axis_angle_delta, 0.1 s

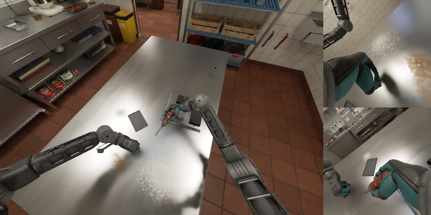R 512 -33 883, -64 57 -51, 76 54 -36, 27, tips 14 24 124, 23 65 125, 6 66 125, -10 43 55. L 362 166 775, 11 -7 -99, 37 93 -3, 0, tips 18 -40 106, 19 -52 108, 7 -44 69, -10 -41 61. Base. Head 0 58. Camera 228 0 1477, 52 0 -85, 0 -100 0

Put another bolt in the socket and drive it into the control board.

right position: -2.2 4.7 -1.8; rotation: 0.75 0.64 0.17 8.6; gripper: 1.2; thumb: 0.3 3.1 -1.1; index: -0.2 -1.5 -0.5; middle: 0.0 -1.5 -0.7; ring: 0.0 0.0 0.0
left position: -1.0 -0.1 0.0; rotation: 0.00 0.00 -1.00 9.5; thumb: -0.1 -0.1 -0.1; index: 0.0 0.2 -0.1; middle: 0.0 0.0 0.0; ring: 0.0 0.0 0.0
head: 0.0 0.1
